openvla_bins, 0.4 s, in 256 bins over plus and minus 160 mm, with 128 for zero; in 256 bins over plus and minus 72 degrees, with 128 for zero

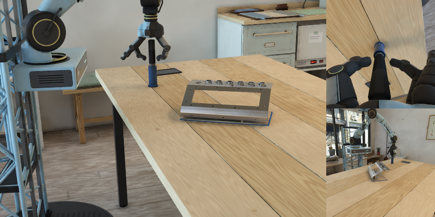R -53 -223 2184, 1 95 31, -98 -6 21, 46, tips 0 -36 158, 30 124 158, 0 34 160, -30 124 157. Camera 579, -3 -95 -31

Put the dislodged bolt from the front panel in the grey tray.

127 75 111 128 128 128 77 128 128 128 128 129 127 128 128 128 128 128 128
